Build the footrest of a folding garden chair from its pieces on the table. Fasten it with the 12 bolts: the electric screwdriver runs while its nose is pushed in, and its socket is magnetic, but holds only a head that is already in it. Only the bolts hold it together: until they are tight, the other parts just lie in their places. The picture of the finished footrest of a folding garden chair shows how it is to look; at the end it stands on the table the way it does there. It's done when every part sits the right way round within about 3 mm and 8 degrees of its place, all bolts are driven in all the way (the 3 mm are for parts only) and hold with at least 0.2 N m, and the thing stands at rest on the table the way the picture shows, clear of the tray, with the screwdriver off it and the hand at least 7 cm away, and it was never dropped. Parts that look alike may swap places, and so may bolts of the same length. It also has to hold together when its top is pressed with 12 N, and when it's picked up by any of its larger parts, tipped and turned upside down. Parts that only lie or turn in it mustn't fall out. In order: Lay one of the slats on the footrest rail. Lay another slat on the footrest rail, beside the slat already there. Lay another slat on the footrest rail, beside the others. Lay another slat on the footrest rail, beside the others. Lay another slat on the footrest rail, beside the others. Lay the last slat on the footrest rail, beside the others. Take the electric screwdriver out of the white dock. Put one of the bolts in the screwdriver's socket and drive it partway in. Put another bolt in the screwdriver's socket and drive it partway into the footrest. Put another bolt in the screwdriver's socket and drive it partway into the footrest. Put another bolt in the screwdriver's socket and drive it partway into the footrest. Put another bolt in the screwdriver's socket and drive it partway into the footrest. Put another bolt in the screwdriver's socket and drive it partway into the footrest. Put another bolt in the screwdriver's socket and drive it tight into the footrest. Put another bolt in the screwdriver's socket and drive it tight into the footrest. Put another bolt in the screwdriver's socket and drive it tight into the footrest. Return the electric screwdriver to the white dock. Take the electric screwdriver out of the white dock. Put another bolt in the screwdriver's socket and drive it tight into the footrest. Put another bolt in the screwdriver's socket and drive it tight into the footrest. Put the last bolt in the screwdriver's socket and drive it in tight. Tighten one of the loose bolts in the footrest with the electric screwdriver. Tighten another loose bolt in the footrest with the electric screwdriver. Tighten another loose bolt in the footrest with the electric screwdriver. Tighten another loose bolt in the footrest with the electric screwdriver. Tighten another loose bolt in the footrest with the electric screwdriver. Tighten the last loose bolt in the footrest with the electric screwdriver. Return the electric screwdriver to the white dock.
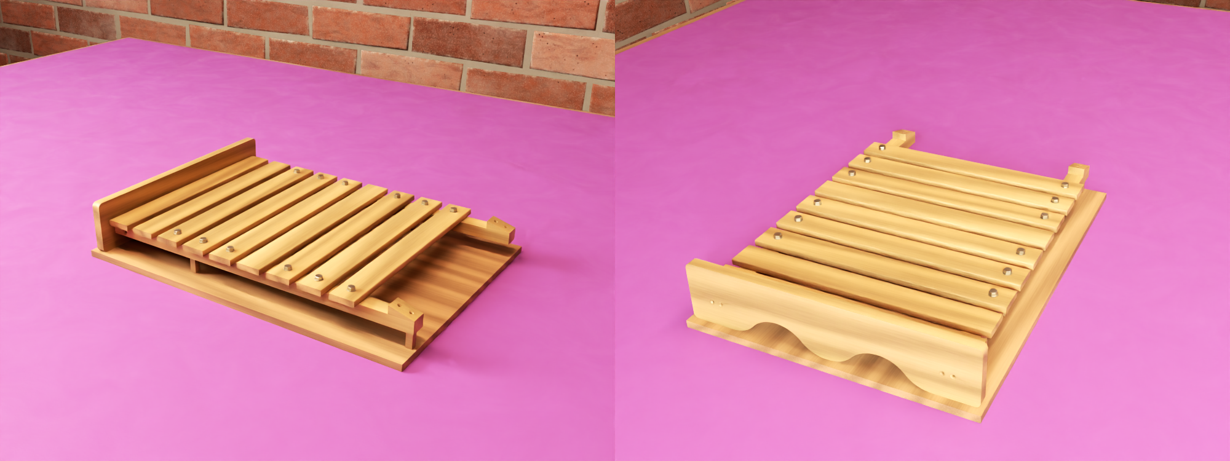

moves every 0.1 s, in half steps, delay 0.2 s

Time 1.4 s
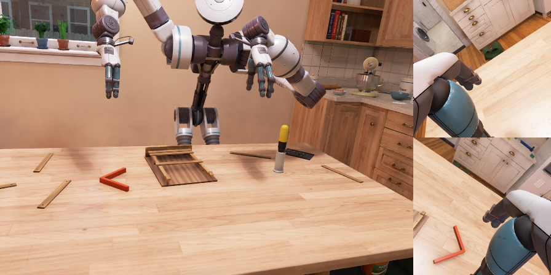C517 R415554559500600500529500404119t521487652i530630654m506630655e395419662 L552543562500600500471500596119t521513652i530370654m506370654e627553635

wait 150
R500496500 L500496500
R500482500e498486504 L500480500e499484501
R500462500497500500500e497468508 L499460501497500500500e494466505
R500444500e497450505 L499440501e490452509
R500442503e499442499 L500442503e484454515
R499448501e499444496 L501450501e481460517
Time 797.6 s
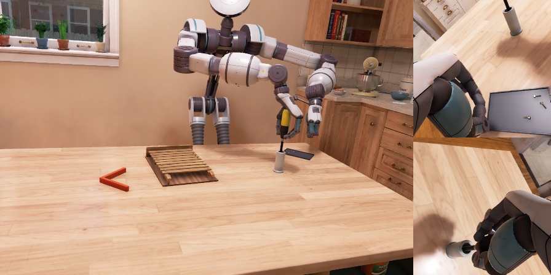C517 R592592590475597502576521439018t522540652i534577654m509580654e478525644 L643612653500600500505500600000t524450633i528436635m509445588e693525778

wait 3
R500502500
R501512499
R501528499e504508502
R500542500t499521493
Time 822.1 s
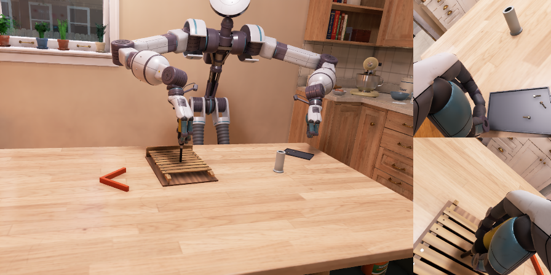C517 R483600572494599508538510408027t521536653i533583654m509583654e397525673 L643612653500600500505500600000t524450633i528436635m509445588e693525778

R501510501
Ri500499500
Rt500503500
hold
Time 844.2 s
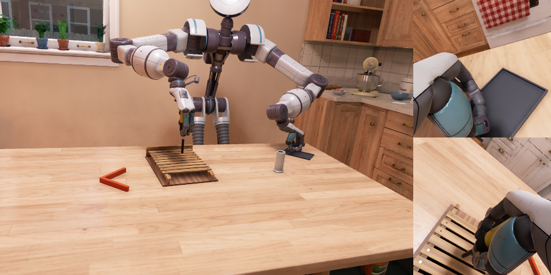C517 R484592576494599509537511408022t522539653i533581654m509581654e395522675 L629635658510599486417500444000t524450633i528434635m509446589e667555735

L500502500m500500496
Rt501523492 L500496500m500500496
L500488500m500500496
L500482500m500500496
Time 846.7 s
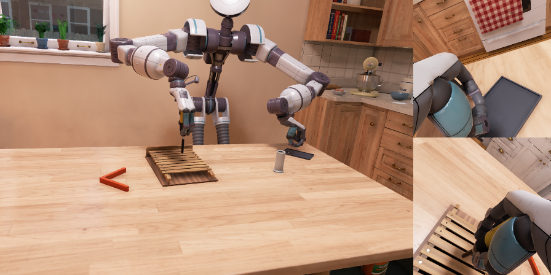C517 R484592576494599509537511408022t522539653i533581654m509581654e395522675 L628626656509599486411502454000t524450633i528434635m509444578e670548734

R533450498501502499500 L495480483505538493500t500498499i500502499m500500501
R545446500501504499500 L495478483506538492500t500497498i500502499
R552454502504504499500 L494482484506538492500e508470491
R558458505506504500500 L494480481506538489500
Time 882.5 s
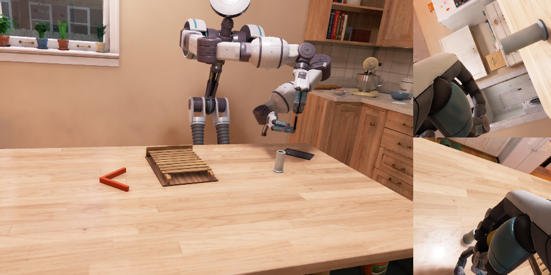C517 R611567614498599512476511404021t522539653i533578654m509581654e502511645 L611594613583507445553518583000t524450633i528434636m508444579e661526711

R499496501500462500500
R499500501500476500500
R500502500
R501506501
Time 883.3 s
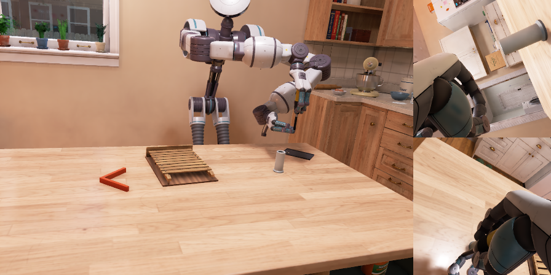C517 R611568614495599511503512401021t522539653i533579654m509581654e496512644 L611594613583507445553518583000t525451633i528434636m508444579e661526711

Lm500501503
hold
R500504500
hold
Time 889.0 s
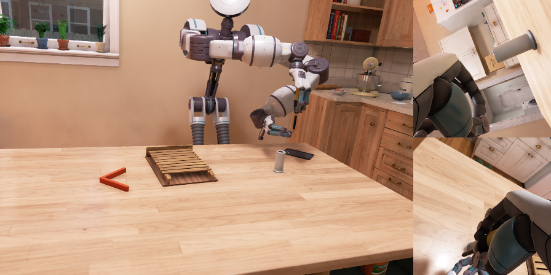C517 R608565612495599512504512401021t522539653i533579654m509581654e494510644 L608600615584507446553517583000t524450633i528435636m509445587e658531710

R408482445512486492500 L506504510526482496500e494486487
R398496449512488492500 L502504509533478495500
R397508453509488495500e392510499 L501504510534480496500
R399512459506490495500 L502504511536480498500
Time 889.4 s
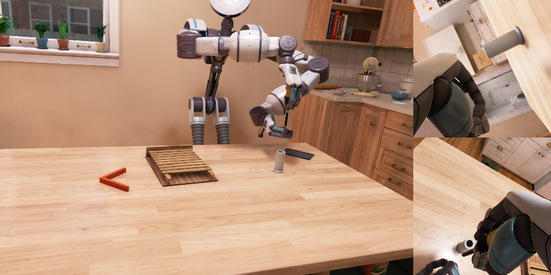C517 R591562602498598519513519403021t522539653i533579654m509581654e475510642 L610601618589512456544502590000t524450633i528435636m509445587e657529709

R402512464504490496500 L505504512537482499500
R401516467503492497500e404512513 L504506510538482501500e488484484
R397518463502492496500 L502506511537484502500
R397520463500492497500 L502504511538486504500
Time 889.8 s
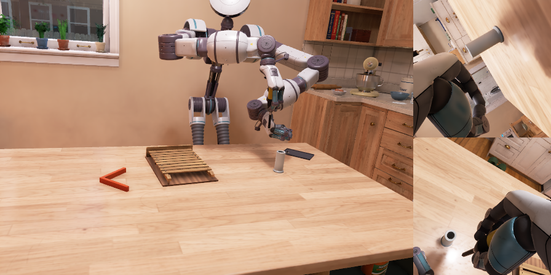C517 R571565595499598522521522405021t522539653i533579654m509581654e455513644 L611603621594520471533478592000t524450633i528435636m509445587e655527706

R396528461500492497500e412512522 L505508514539486505500
R402530464499494499500 L506504513538488506500
R402528462497494500500 L508506515538490509500
R404526465497494500500e428508527 L508508515538492512500e501484499
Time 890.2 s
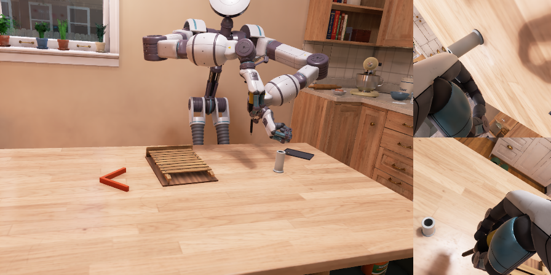C517 R550570588500598522526521406021t522539653i533579654m509581654e437515648 L612605624595527485526455586000t524450633i528435636m509445587e654524704

R401528467496494501500 L509508516537492515500
R401532470494494502500 L506508516536494516500
R401538467493492504500e436510530 L506510519537496518500
R405544469491492505500 L506508519536498519500
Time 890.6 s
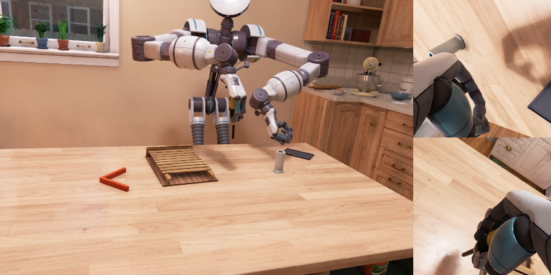C517 R531577581498598519530518407021t522539653i533579654m509581654e423517654 L613607628593537498527437572000t524450633i528435636m509445587e655522705

R408550472490492506500 L506506519534498523500
R418554477490492506500t500522493e456510529 L507508520533498525500
R430556482491494508500 L507510520531500526500
R451550487493496507500 L507510520530502527500
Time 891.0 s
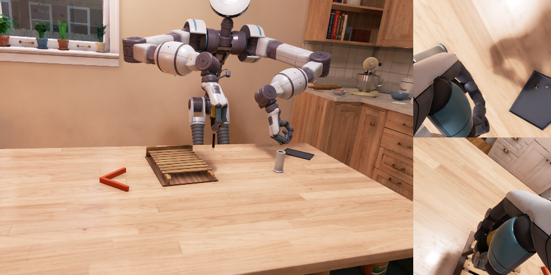C517 R512587575493599512535514407021t522539653i533579654m509581654e412520661 L614609632587549509536425555000t524450633i528435636m509445587e658522707

R473542494 L510514520527502530500
R489522497 L513510521525502531500
R499504499 L511510522522504534500
L510510523521504535500e527506530
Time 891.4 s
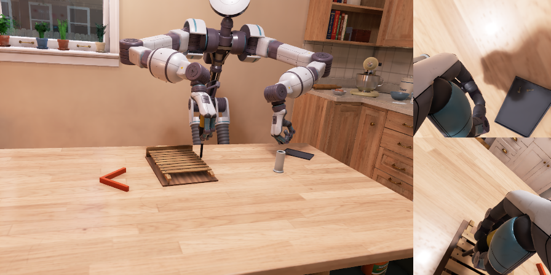C517 R505596573490599509537512408021t522539653i533579654m509581654e410522663 L615612636576562518552424540000t524450633i528435636m509445587e662523711

L510510523518504535500
L509510522515504538500
L510510520512504538500
L512512519509504540500
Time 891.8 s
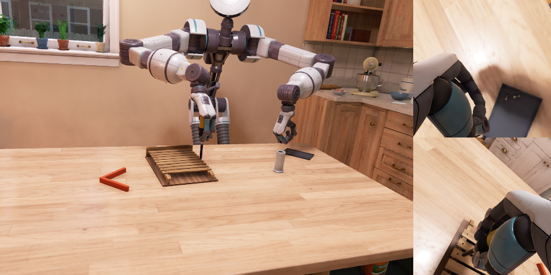C517 R504596573490599509536512408021t522539653i533579654m509581654e409523663 L616614641560576525571435528000t524450633i528435636m509445587e667525718

L513514521506506540500
L513514521503504540500
L510514520501504540500
L510514518498502540500
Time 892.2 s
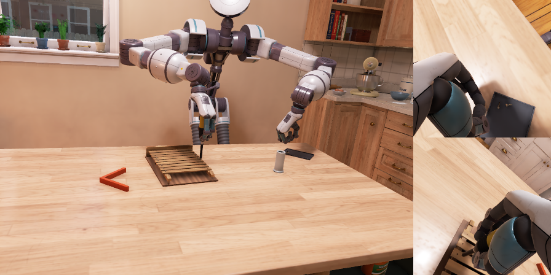C517 R505596573490599509536512408021t522539653i533579654m509581654e409522663 L617617645538588527587456522000t524450633i528435636m509445587e672530727

L512516519495502539500e521526551
L512516519492502539500
L510518518489502539500
L509522519486500539500
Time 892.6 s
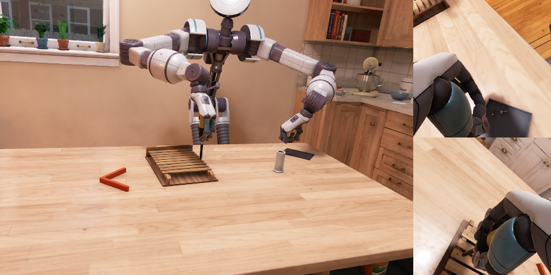C517 R505595573490599509536512408021t522539653i533579654m509581654e409522663 L618620648513596524596482521000t524450633i528435636m509445587e677536737

L509524519485498537500
L509526516488498529500
L503530513493500517500
L500522506t500499500
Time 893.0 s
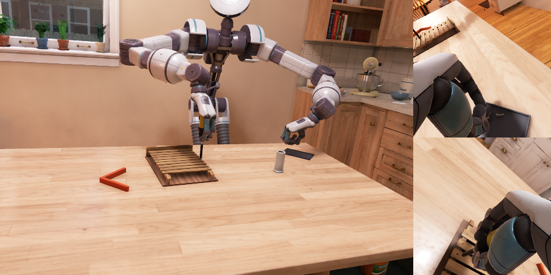C517 R505596573490599509536512408021t522539653i533579654m509581654e409522663 L619625652489598515597508522000t524450633i528435636m509445587e679543748

L500512503
hold
hold
hold
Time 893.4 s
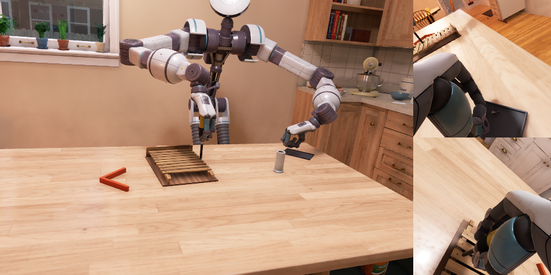C517 R504596573490599509536512408021t522539653i533579654m509581654e409522663 L619628652486598514597510521000t524450633i528435636m509445587e679545749

hold
hold
hold
hold
hold
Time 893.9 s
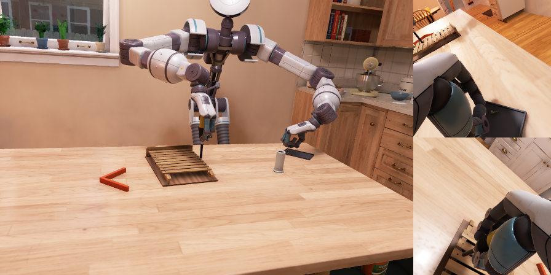C517 R505596573490599509536512408021t522539653i533579654m509581654e409522663 L619628652487598514597510521000t524450633i528435636m509445587e679545749

hold
hold
hold
hold
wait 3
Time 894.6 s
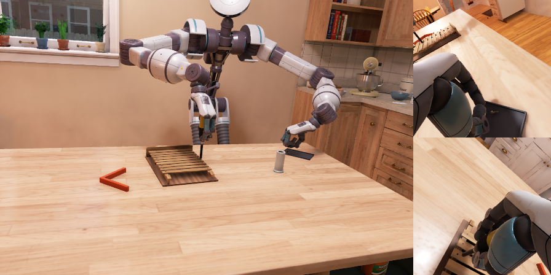C517 R505596573490599509536512408021t522539653i533579654m509581654e409522663 L619628652487598514597510521000t524450633i528435636m509445587e679545749

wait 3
R500498500500498500500
R504498502500496500500
R505498503499494499500
R508498503499494499500
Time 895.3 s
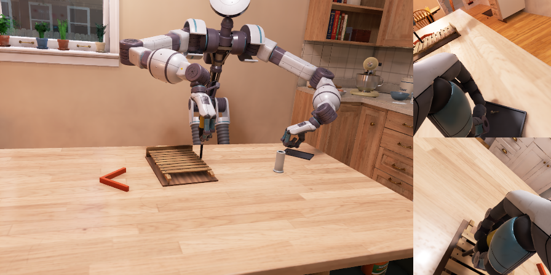C517 R505596573490599509537512408021t522539653i533579654m509581654e410522663 L619628652487598514597510521000t524450633i528435636m509445587e679545749

R508498503500494500500
R508498503500494500500
R504500502500494500500
R501502501500494500500
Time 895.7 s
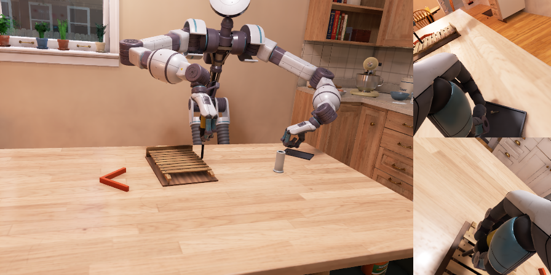C517 R506596574490599509541512410021t522539653i533579654m509581654e410523663 L619628652487598514597510521000t524450633i528435636m509445587e679545749

R501504501500494500500i498493498
R500504503500494500500
R500502503500494500500
R500500500500494500500
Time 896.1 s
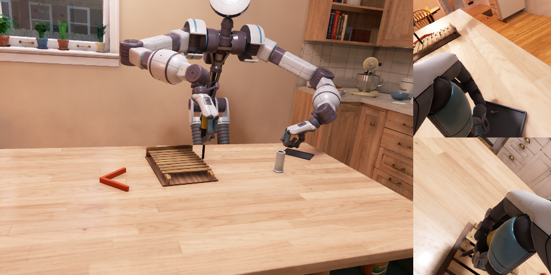C517 R507597574490599508545512411021t522539653i533579654m509581654e410523663 L619628652487598514597510521000t524450633i528435636m509445587e679545749

R501500499500492500500e499494499
R500500500500492500500 Le500494497
R498500504500494500500
R498496504500494497500
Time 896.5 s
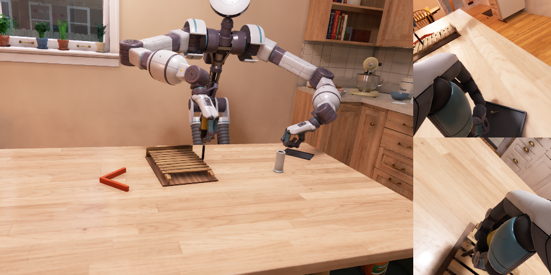C517 R507597574489599507549512414021t522539653i533579654m509581654e410523663 L619628652487598514597510521000t524450633i528435636m509445587e679545749

R497502505501494499500
R497500503500494500500
R499500501500494500500
R501502499500494500500
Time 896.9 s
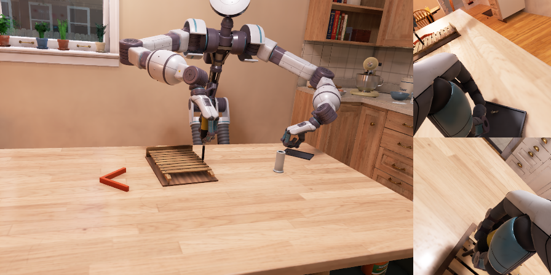C517 R506598575490599507553512416021t522539653i533579654m509581654e409522664 L619628652487598514597510521000t524450633i528435636m509445587e679545748

R502500496500494500500 L500500500
R502500496500494500500
R502500496500494500500
hold
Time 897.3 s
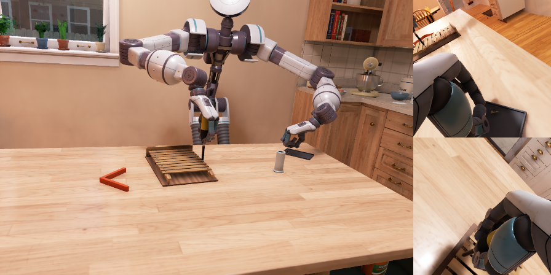C517 R506598575489599507557512418021t522539653i533579654m509581654e409522664 L619628652487598514597510521000t524450633i528435636m509445587e679545748

hold
hold
hold
hold
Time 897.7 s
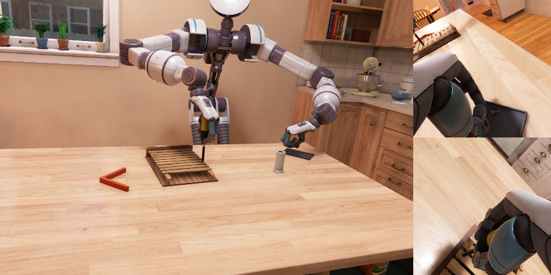C517 R507598574489599507558512420021t522539653i533579654m509581654e409523663 L619628652487598514597510521000t524450633i528435636m509445587e679545748

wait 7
Ri499493498
R501498501
R500500503
R500502503
R501502501
R501502501
R501504501
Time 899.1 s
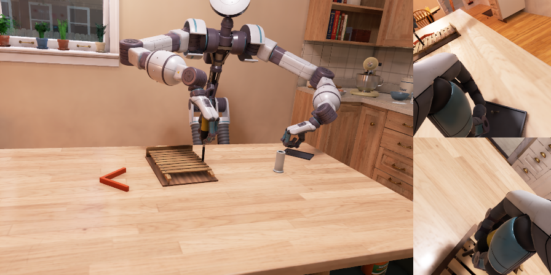C517 R507599574489599507558512419021t522539653i533579654m509581654e409523663 L619628652487598514597510521000t524450633i528435636m509445587e679545748

R499504501
R498504504
hold
R497502503
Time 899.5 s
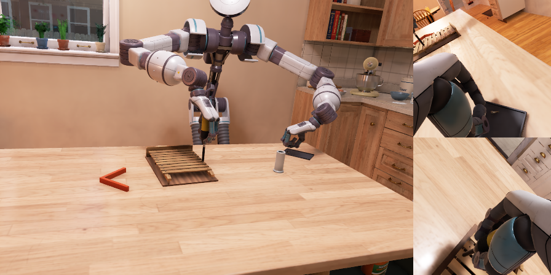C517 R507599575489599506558512419021t522539653i533579654m509581654e409523664 L619628652487598514597510521000t524450633i528435636m509445587e679545748

R499502499
R500502497
R503502495
hold
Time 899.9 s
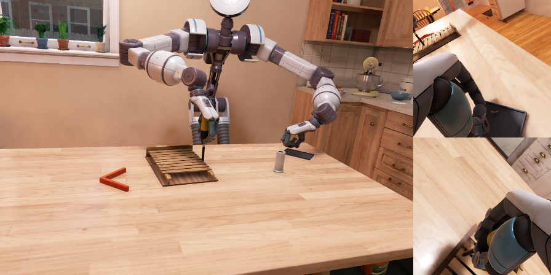C517 R506599575489599507558512419021t522539653i533579654m509581654e409523664 L619628652487598514597510521000t524450633i528435636m509445587e679545748

R503494495
hold
hold
hold
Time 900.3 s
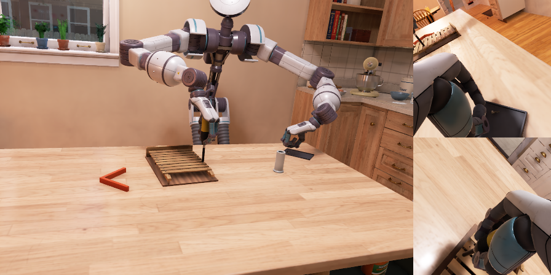C517 R507599574489599507558512420021t522539653i533579654m509581654e410523663 L619628652487598514597510521000t524450633i528435636m509445587e679545748

hold
hold
hold
hold
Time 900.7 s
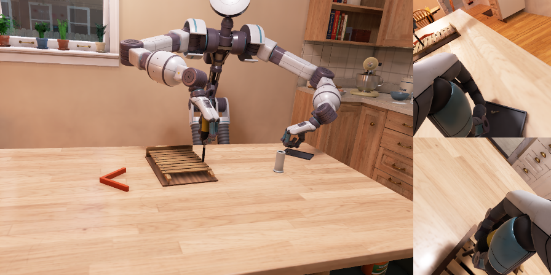C517 R507599574489599507558512420021t522539653i533579654m509581654e410523663 L619628652487598514597510521000t524450633i528435636m509445587e679545748

hold
hold
hold
R500498500
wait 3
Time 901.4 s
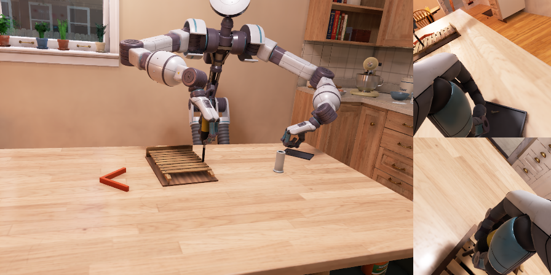C517 R507599574489599507558512420021t522539653i533579654m509581654e410523663 L619628652487598514597510521000t524450633i528435636m509445587e679545748

R500500500
hold
hold
R499500501
hold
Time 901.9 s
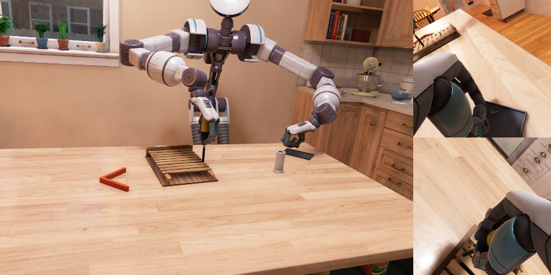C517 R507599574489599507558512420021t522539653i533579654m509581654e410523663 L619628652487598514597510521000t524450633i528435636m509445587e679545748

hold
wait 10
Rt500522493
R501500501
R501500504
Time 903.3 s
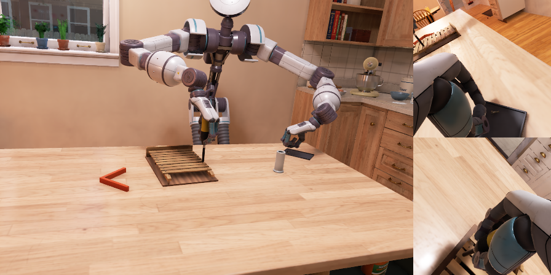C517 R507599574489599507558512420021t522539653i533579654m509581654e410523663 L619628652487598514597510521000t524450633i528435636m509445587e679545748

R500502506
hold
R498498504
R500498506
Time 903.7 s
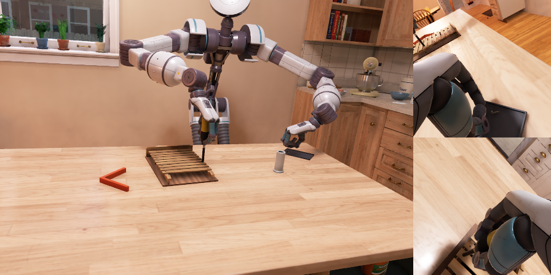C517 R507600574489599507558512419021t521539653i533579654m509581654e409523663 L619628652487598514597510521000t524450633i528435636m509445587e679545748

R500498506
R500498503500498500500
hold
R497498500500500500500
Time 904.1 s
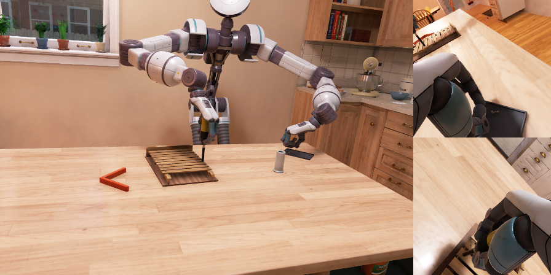C517 R506600575489599506558511420021t521539653i533579654m509582654e409523664 L619628652487598514597510521000t524450633i528435636m509445587e679545748

R499498499
R502500496
R503500495
R503498495
